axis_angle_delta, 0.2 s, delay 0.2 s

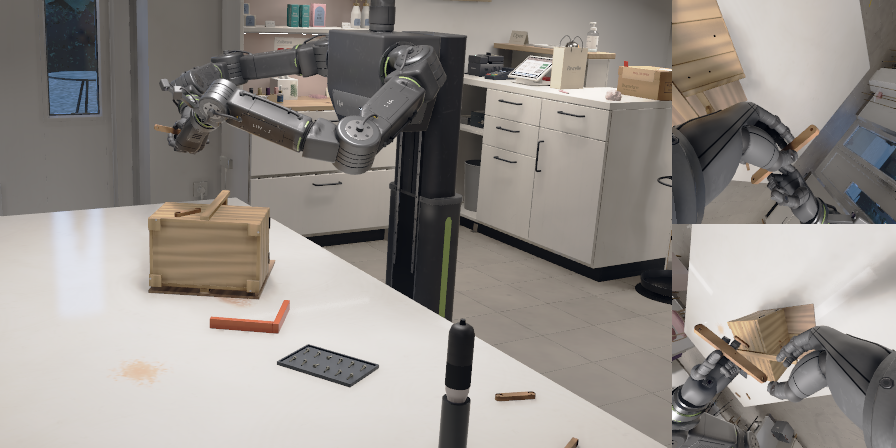R 513 -43 287, 0 100 0, 26 0 -97, 29, tips 12 19 104, 19 60 105, 5 60 105, -8 34 56, -18 33 50. L 585 9 305, 0 -100 -1, -26 -1 97, 8, tips 13 -28 105, 20 -49 105, 6 -49 105, -9 -36 47, -18 -35 43. Base. Camera 1200 1866 622, -47 -84 -26, -88 48 4

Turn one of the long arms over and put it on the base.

right position: 0.1 0.0 -0.1; rotation: 0.57 0.71 -0.41 0.2; gripper: 2.9; thumb: 0.0 0.0 0.0; index: 0.0 0.1 0.1; middle: 0.0 0.0 0.0; ring: 0.0 0.0 0.0; little: 0.0 0.0 0.0
left position: 0.1 0.0 0.0; gripper: 0.0; thumb: 0.1 -1.2 -0.4; index: -0.1 0.7 -0.3; middle: -0.1 0.6 -0.3; ring: 0.0 0.0 0.0; little: 0.1 0.1 0.1
base: -5.1 7.1 0.0
